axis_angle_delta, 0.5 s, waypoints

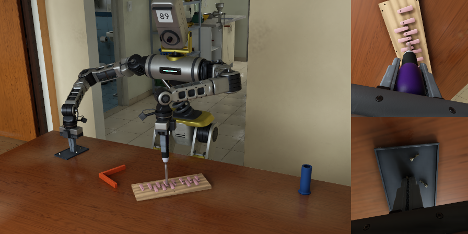R 378 -424 15, 0 0 -100, -1 100 0, 2. L 519 181 189, 0 0 -100, -97 -26 0, 34. Base. Camera 1817 891 829, -84 -43 -33, -45 89 -2

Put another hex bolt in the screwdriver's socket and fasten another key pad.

right position: 0.9 2.1 3.0; rotation: 0.55 0.02 -0.83 5.1; gripper: 0.4
left position: 0.0 0.0 -0.3; rotation: -0.85 -0.27 0.45 0.4; gripper: 2.4
base: 0.0 0.0 0.0
